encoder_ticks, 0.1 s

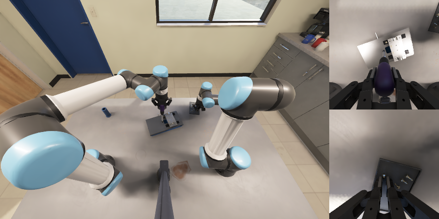R joints -5 16 124 140 90 -10, 536 -322 788, -1 1 -100, -10 100 1, 8. L joints 36 4 101 105 90 36, 393 10 1013, 0 -1 -100, 0 -100 1, 34. Camera -86 -1 1616, 60 -1 -80, -1 -100 0
1995,2232,3463,3644,3070,1931,8,2458,2088,3192,3243,3067,2459,34

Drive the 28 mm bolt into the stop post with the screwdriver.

1995,2232,3463,3644,3069,1930,9,2457,2090,3197,3252,3067,2459,25
